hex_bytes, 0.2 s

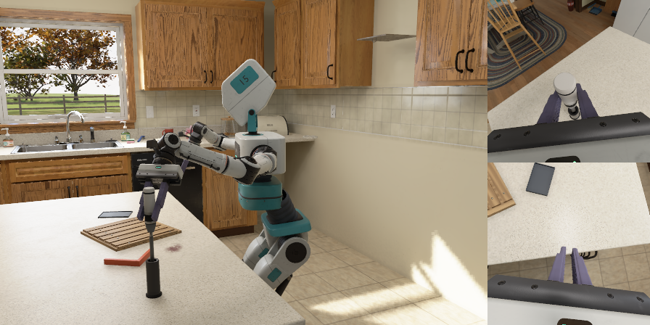R -338 425 2270, -41 91 -5, -12 0 99, 14. L -277 346 1197, -14 71 -69, -98 0 20, 32. Base. Camera 594, 0 16 99, 100 1 0

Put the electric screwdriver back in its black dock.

800800800800800800E3D74A8068BE800800800FFF800800800
